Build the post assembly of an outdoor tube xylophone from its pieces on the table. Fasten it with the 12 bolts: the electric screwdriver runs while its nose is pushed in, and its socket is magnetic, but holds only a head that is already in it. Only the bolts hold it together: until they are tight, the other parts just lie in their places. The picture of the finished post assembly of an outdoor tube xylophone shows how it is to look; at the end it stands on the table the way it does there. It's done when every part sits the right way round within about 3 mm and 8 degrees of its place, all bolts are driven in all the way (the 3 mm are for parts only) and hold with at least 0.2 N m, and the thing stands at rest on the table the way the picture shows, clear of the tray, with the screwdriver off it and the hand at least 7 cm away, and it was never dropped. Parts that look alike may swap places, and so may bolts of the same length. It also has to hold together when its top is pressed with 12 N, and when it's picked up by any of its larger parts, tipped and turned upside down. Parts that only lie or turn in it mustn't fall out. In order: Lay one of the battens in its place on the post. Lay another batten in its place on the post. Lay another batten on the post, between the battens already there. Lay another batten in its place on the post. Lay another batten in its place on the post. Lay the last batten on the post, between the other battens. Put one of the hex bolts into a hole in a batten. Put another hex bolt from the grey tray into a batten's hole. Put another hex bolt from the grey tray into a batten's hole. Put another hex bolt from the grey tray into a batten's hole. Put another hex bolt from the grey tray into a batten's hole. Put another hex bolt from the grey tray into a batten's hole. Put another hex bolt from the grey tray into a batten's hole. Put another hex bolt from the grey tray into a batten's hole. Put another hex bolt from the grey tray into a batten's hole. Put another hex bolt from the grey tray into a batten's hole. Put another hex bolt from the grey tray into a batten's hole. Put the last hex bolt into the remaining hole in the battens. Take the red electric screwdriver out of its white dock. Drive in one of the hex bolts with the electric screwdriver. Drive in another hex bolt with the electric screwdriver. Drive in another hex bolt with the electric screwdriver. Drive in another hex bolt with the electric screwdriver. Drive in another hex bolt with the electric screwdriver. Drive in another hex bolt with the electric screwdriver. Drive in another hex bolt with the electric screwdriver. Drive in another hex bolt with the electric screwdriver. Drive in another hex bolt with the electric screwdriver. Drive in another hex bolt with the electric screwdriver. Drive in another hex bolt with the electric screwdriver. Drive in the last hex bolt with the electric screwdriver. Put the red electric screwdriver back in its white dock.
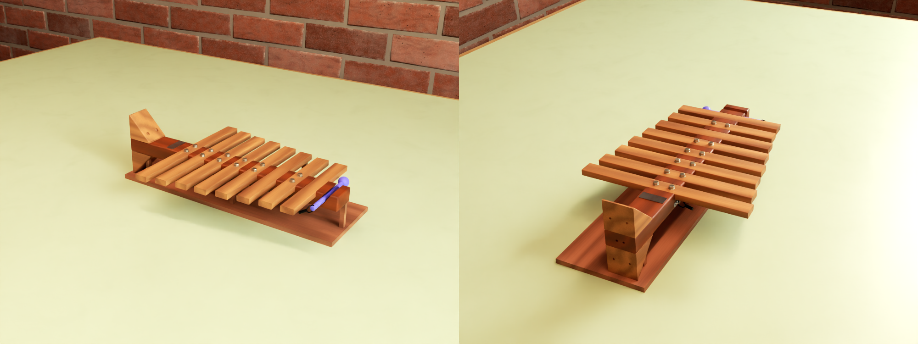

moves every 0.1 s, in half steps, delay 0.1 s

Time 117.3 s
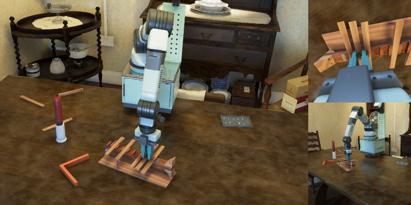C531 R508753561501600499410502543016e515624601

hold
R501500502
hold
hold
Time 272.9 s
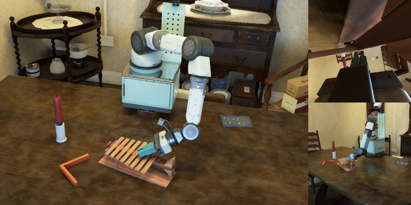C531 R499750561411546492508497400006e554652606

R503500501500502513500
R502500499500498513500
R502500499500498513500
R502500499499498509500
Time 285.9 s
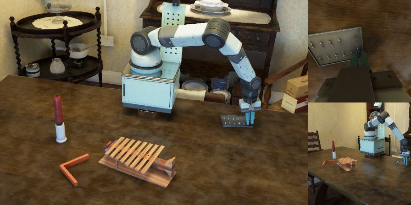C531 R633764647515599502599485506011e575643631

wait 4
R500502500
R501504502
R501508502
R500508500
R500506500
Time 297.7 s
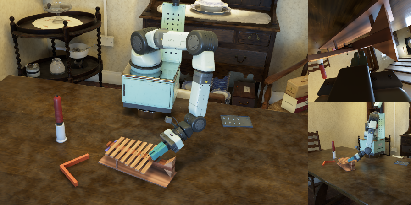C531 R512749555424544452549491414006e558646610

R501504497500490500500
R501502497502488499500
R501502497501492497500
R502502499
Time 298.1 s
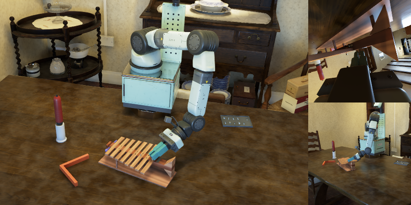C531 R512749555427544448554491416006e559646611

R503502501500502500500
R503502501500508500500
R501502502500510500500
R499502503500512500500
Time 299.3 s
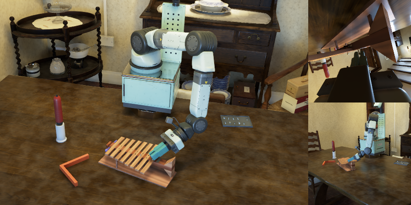C531 R512749555423545455546491412006e558646610

R501500497495492510500
R500500500492500513500
R501498502492506513500
R501498502492506513500
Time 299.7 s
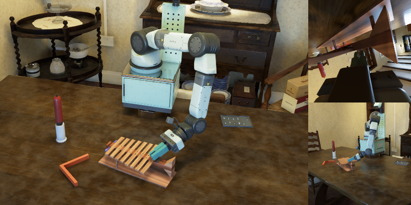C531 R512749555422538450551491414006e561650611

R503498501492500513500
R503500501492496513500
R503500501492496513500
R503502501493500509500
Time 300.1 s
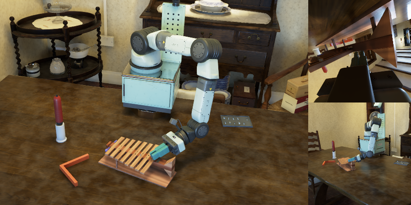C531 R512748555419528449551491414006e564656613

R502502499
hold
R500504500
hold
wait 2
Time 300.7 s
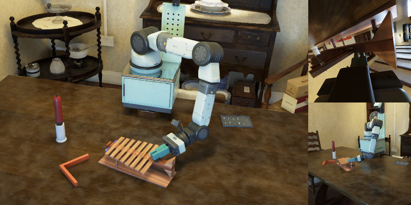C531 R512749555417522448551490415006e566659613

hold
hold
hold
Re506502506
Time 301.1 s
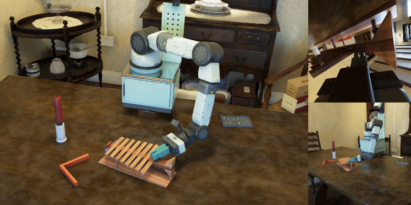C531 R512749555417522448551490415006e566659613

hold
hold
R500502500506500492500
R497500499512498481500
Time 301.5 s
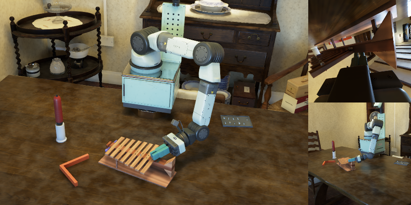C531 R512749555418522448551490415006e567659614

R497498499519498474500
R497496499518500473500
R497496499514502478500
hold
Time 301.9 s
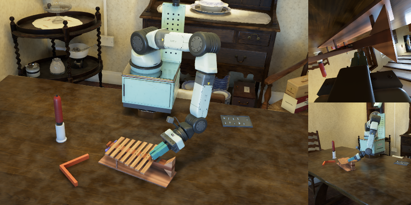C531 R512748555424542451550491414006e561648612

hold
hold
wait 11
R500504500
R500506500
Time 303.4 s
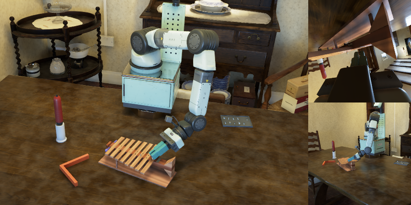C531 R512748555424545452549491413006e559645612

hold
R500502500500496500500
R499502498500492500500
R499504498500490500500
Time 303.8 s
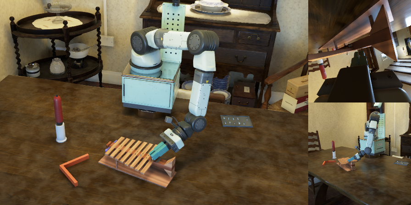C531 R512749555425545452550491414006e559646612

R499504498500492500500
R500502500
R500502500502500499500
R501502502502506499500
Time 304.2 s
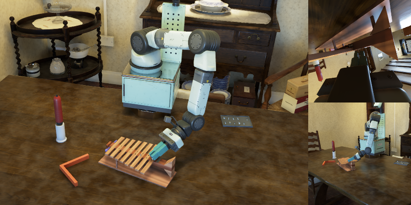C531 R512749555428545447555491417006e561646613

R501502502500510500500
R499502503500512500500
R499502503500512500500
R497502503502512499500
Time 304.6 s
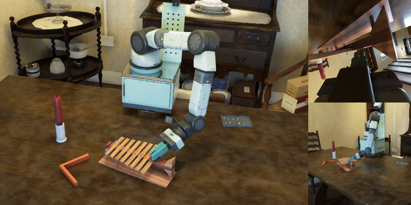C531 R512749555424544452550492414006e560646612

R497502503502510499500
hold
R497500499500500500500
R499502498500494500500
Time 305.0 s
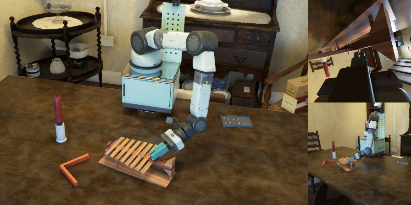C531 R512749555422545457544492411006e558647610

R499502496499490498500
R501500497498490501500
R504500499494490508500
R504500501492496513500
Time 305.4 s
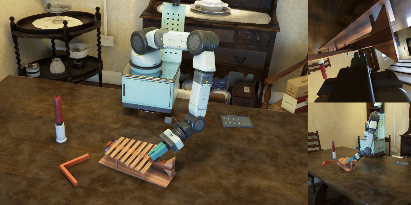C531 R511749555424545453549491413006e559646611

R503500501492504513500
R503498503492506513500
R503498503492502513500
R503500501492498513500
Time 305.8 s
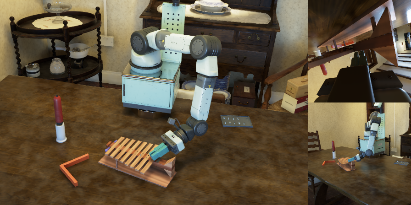C531 R512749555420534451549492413006e563652612

R503500501490498514500
R503500501491498511500
R503500501
hold
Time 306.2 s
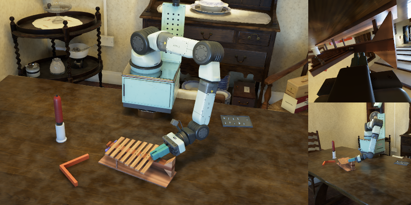C531 R512749556418523448551491415006e567659614

R502502499
R502504499
R502504499
hold
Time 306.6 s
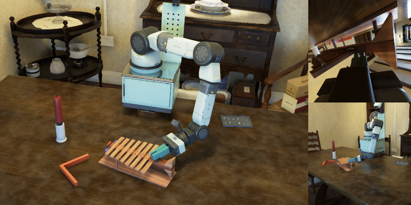C531 R512749556418522448551491415006e567660614

hold
R502502499
hold
hold
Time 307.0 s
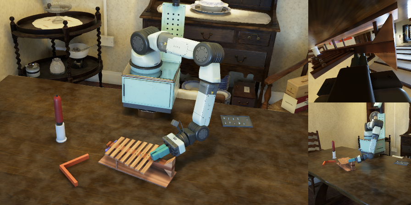C531 R512749556418522448551491415006e567660614

hold
hold
hold
R500502500496500495500
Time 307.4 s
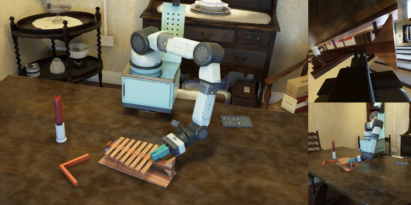C531 R512749556418522448551491415006e567660614

R500502500491500493500
R501500502489500493500
R501500502492500496500
R502500499503500501500
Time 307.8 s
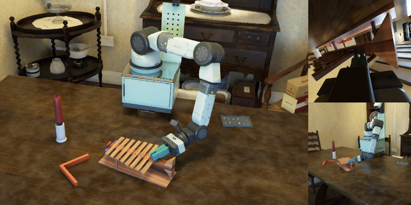C531 R512750556418523447551485415006e567660615

R501502497513500508500
R502502495519500512500
R503502497518498511500
R501502497
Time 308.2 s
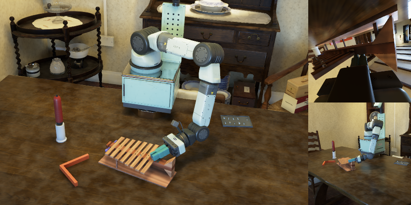C531 R512750556417523449551493414006e566660614

R500502500497498499500
R500502500490500495500
R500502500489500493500
R500502500494500494500
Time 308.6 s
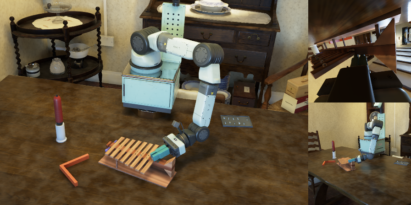C531 R512750556417522449552495414006e567661614

hold
hold
hold
Re506502506
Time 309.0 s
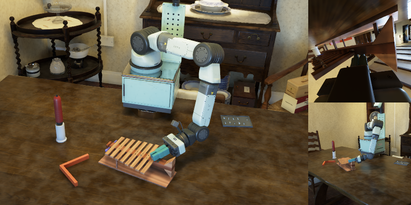C531 R512750556417523448551491415006e567660614

hold
hold
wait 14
R500500500
R500498500
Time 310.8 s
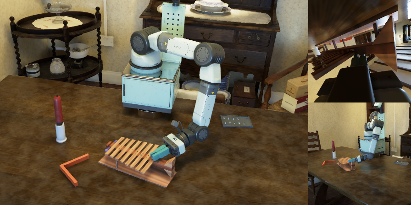C531 R512750556418523448551491415006e568661615

hold
R501498497
hold
R499500498500500500515
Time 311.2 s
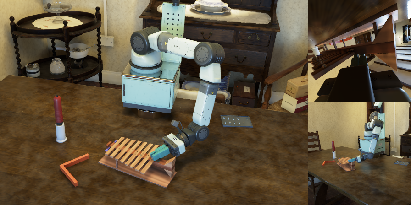C531 R512750555418523448551491415006e568660615

R500500500500500500506
hold
hold
R500498500
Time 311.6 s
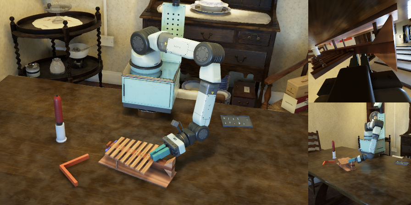C531 R512750555418523448551491414012e567660615

R499494498
R500486500500498500500
R504476505501496497500
R515470512502492495506
